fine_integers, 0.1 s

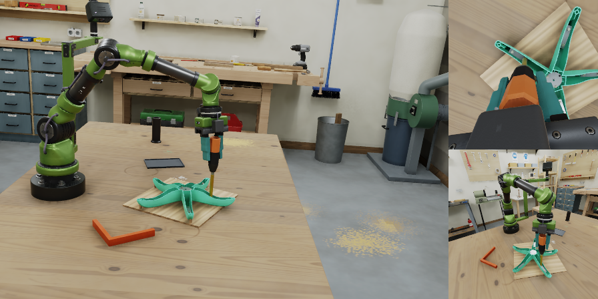R 500 -32 172, 10 -14 -98, -80 -59 0, 36. Camera 527 -1404 626, 1 95 -30, 100 2 7
50014,-3234,17185,27265,-13753,2378,3581

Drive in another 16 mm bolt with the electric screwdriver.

49954,-3319,16685,27290,-13755,2383,2581
